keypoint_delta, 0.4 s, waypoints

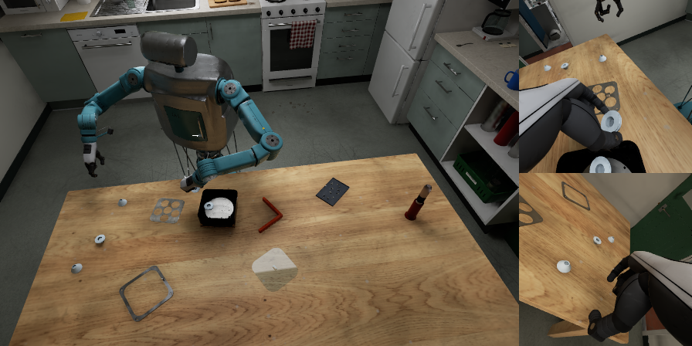R -765 1004 933, 0 100 0, -6 0 -100, 38, tips 15 10 114, 15 83 115, 7 44 75. L -309 1014 827, 7 92 40, 97 -16 20, 23, tips 15 -20 124, 15 -73 125, 6 -44 68. Base. Camera 1902, -2 75 67, 100 3 0

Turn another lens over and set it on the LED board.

R500500500500500505500500496t500500500i500500500m500500500 L583500539468527412495513422t501496500i500504499m500500500 B500500500
